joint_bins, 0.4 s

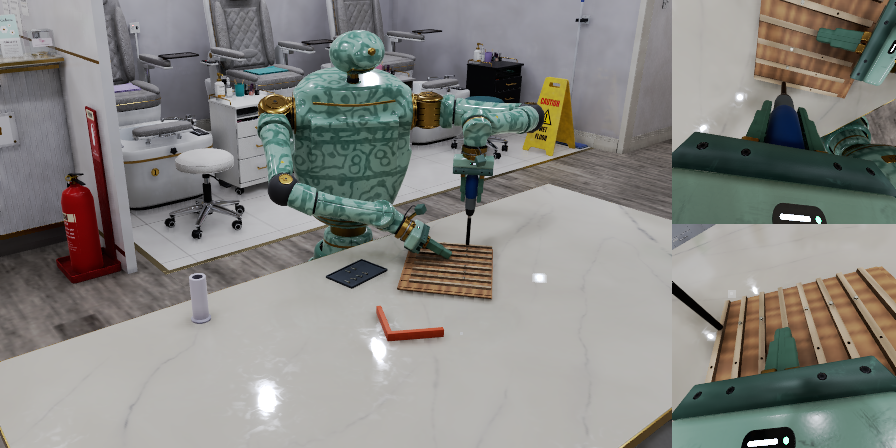R joints 74 3 -96 82 -155 24 29, 491 214 31, 29 83 -48, 94 -33 1, 0. L joints 99 71 -81 129 130 -116 76, 406 302 166, 1 0 -100, -33 -94 0, 34. Torso joints 235. Base. Camera 2152 -286 816, -92 10 -38, 11 99 0

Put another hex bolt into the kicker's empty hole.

127 129 129 129 127 129 128 0 136 128 129 128 140 120 133 0 128 128 128 128
